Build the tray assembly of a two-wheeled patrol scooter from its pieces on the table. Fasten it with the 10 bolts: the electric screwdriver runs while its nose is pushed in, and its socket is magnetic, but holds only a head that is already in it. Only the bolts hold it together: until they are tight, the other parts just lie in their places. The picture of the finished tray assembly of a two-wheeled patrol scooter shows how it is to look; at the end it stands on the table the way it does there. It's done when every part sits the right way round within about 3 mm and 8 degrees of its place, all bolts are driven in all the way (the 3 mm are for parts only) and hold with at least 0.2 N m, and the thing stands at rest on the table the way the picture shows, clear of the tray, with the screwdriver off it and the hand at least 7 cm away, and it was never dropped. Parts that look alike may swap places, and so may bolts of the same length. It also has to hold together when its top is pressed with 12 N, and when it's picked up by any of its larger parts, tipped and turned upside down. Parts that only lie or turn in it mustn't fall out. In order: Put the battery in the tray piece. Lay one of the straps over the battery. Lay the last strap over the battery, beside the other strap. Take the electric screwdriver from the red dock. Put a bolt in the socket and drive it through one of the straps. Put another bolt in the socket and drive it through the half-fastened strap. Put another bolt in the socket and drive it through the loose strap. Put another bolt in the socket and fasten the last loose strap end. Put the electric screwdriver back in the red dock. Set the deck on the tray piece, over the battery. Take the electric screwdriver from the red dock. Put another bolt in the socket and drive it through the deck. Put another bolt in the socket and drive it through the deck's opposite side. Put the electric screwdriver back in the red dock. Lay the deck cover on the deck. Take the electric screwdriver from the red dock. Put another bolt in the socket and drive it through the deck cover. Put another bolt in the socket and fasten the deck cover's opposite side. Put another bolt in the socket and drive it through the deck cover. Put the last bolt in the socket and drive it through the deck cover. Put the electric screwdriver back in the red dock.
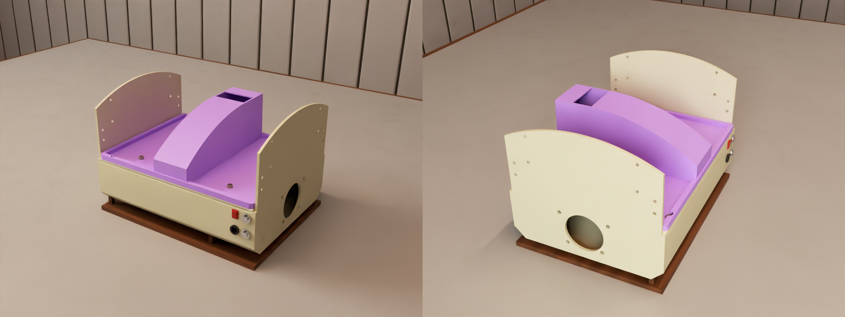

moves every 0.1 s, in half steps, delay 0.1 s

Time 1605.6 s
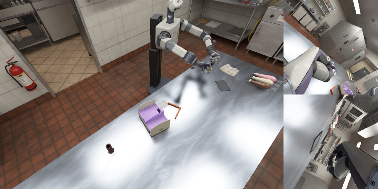C549 R659743527517519403598502518000t517539606i519551607m507543570r490541562l479540556e593681513 L649693517430494428428503570000t518469623i521460622m505466618r490461574l478462572e674701650

R494504513t500503499i500500499m500500501r500500501l500500501e494520499 L510476502499500511500t501495499i497507496m501496503
R496500514t500495500i499508500r500501503l500500503 L517470506499500522500t501495499i498505497
R496498509t500496501i499507501m499500506r500500504 L523464508498498532500t501496499i498504498m500498501
R496494498t500493501i499508501m500500502r500500502 L528464511497498543500t501496499m500498501
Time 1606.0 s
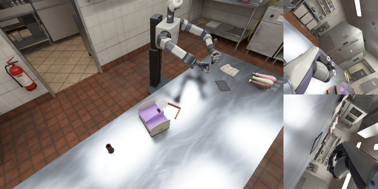C549 R658743530517519403598502518000t517539606i519554607m507543570r490541563l479540557e592685513 L652687518432485428428495569000t518470623i521460622m505461621r490461574l478462572e675700651

R495490487m500500502r500500502l500500501 L538462513498496552500i499504498
R496482471m500500501r500500502 L540466514497496558500t501497500i501503499
R495472458t500499500l500499501 L542466515493498561500
R495466449r500499501 L543472516493498563500
